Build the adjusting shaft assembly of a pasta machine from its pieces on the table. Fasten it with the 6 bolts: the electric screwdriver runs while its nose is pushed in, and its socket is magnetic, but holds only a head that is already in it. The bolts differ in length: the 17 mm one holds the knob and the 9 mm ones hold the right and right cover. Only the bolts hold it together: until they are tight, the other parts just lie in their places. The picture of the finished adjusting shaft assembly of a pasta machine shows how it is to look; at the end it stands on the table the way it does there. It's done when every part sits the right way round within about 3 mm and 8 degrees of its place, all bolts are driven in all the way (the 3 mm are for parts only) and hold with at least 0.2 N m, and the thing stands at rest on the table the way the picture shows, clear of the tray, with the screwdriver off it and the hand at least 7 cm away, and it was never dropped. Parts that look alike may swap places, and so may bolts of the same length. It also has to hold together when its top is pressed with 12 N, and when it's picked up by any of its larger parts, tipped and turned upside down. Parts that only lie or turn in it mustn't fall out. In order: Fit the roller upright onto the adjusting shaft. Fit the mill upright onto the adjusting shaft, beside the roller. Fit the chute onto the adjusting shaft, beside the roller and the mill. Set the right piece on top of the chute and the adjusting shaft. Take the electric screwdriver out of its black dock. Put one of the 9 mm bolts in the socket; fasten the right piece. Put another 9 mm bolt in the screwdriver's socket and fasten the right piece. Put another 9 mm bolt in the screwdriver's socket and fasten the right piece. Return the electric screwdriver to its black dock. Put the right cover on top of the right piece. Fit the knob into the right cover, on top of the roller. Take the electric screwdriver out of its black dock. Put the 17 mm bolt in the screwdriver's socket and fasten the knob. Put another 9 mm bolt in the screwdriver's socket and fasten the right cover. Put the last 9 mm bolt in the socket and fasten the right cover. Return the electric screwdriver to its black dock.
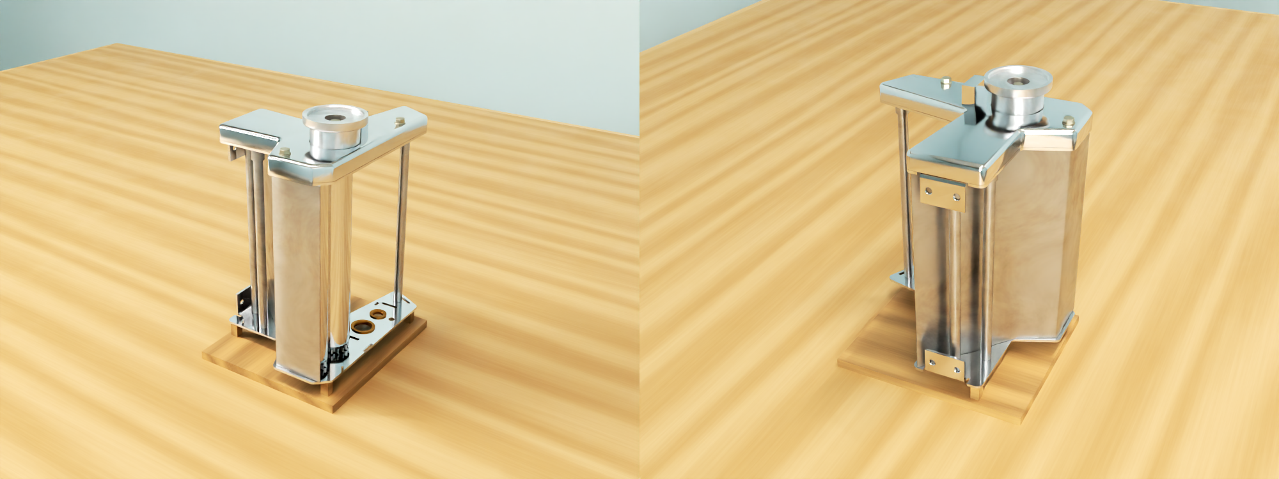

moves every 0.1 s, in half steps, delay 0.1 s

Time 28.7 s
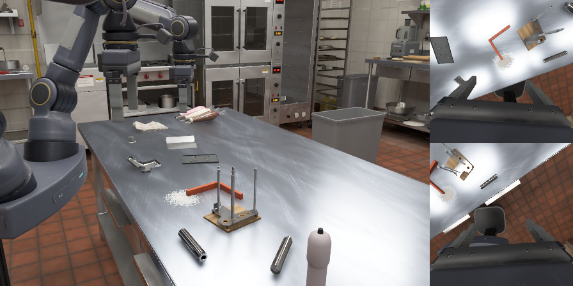C517 R455545437500600499498499400110e381474413 L477561531500600500498500400110e408478559

B520440540
B521436543
B522433545
B522432546
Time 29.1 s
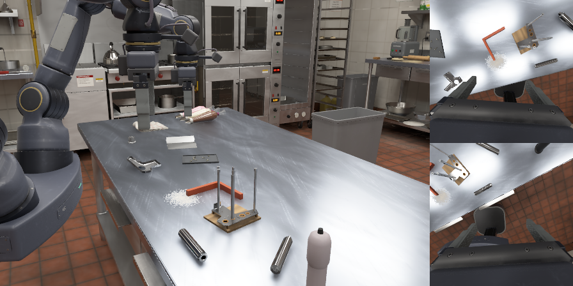C517 R469545424500600499510499400110e397474392 L480561519500600500510500400110e408478540

B523429548
B523428547
B524428547
B523432545
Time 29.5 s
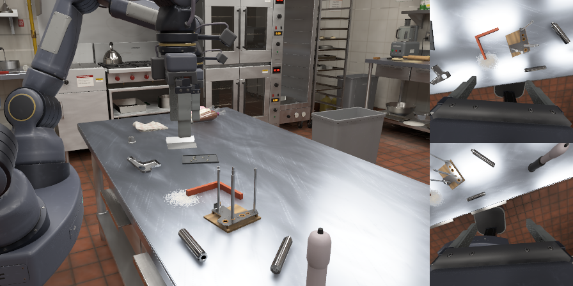C517 R486545410500600499523499403110e419474370 L484561506500600500523500403110e410478518

B522434545
B520439541
B518443538
B516448534
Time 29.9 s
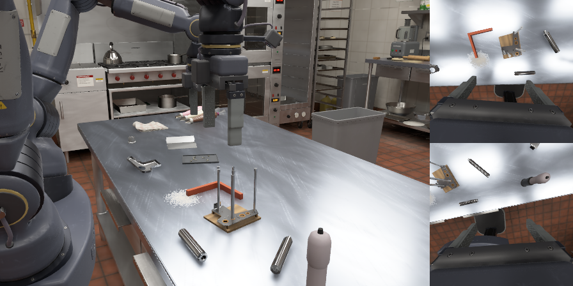C517 R504545401500600499535500406110e443474352 L490561495500600500535500406110e415478498

B514454531
B512462526
L496500502 B509470520
B507478514
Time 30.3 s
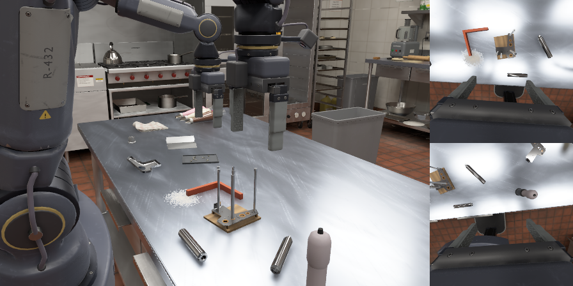C517 R517545395500600500543500410110e461474340 L495561488500600500543500410110e420478483

B504486509
hold
hold
hold
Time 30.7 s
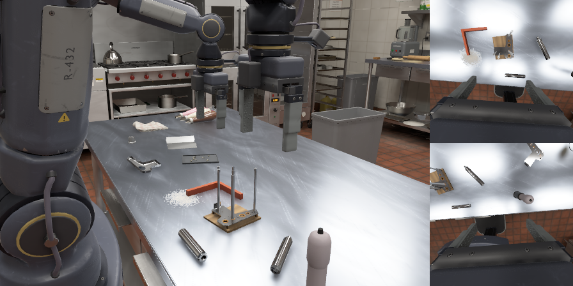C517 R520545394500600499545500411110e467474337 L496561486500600500545500411110e422478479

hold
hold
hold
hold
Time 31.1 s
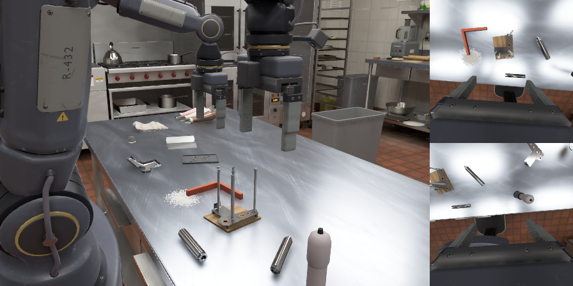C517 R520545394500600499545499411110e467474337 L496561487500600500545500411110e422478479

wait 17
R496502502500502500460
R487520517500508500460
R476542536500518500460
R469560548500528500500
R466568554500534500460
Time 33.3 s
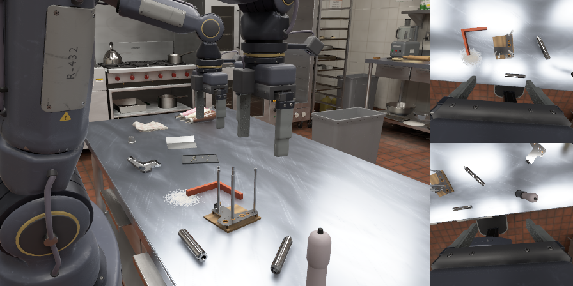C517 R518549398500600499539499408101e469474339 L496561487500600500545500411110e422478479

R466570554500536500460
R467566552502538498472
R469558546502538498500
R469556544502538500500
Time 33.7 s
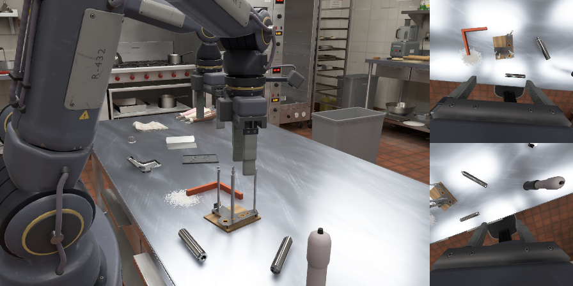C517 R511565410501600499511499401049e476476348 L496561487500600500545500411110e422478479

R471556544500538500500
R471556544500538500500
R471554544502538500500
R471554542502538500500
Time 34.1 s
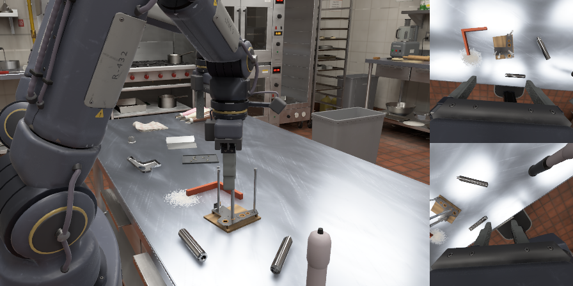C517 R506575418500600499488499401044e481477356 L496561487500600500545500411110e422478479

R473552542502538500500
R473552542500538500500
R473552542500536500500
R471552542502536500500
